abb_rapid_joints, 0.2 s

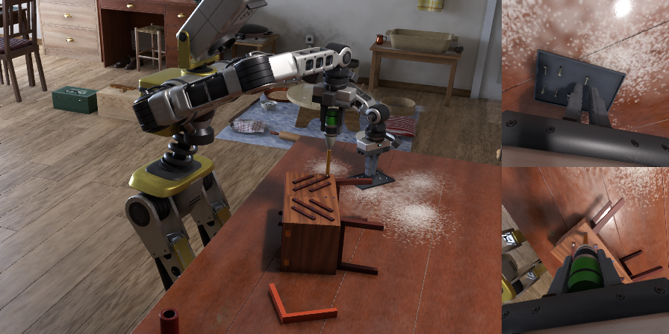R joints 116 -9 -98 67 -61 89 -16, 410 115 304, 0 0 -100, 100 0 0, 37. L joints 80 70 -101 82 -91 69 -14, 433 454 42, -1 0 -100, -45 -89 0, 12. Torso joints 385. Base. Camera 987 -1352 885, -45 79 -41, 86 50 2
T_ROB_R: MoveAbsJ [116.4,-8.7,-98.4,67.2,-61.1,89.3,-16.2], vmax, fine, tool0;
T_ROB_R: g_MoveTo 36.6;
T_ROB_L: MoveAbsJ [79.7,70.0,-100.8,82.4,-90.9,69.4,-13.8], vmax, fine, tool0;
T_ROB_L: g_MoveTo 11.6;
Set_torso [385.2];
Set_base [0.0,0.0,0.0];

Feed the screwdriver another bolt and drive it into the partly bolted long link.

T_ROB_R: MoveAbsJ [115.8,-8.6,-98.7,67.6,-61.4,88.7,-16.2], vmax, fine, tool0;
T_ROB_R: g_MoveTo 0.0;
T_ROB_L: MoveAbsJ [77.9,69.4,-101.1,81.6,-91.1,67.4,-12.9], vmax, fine, tool0;
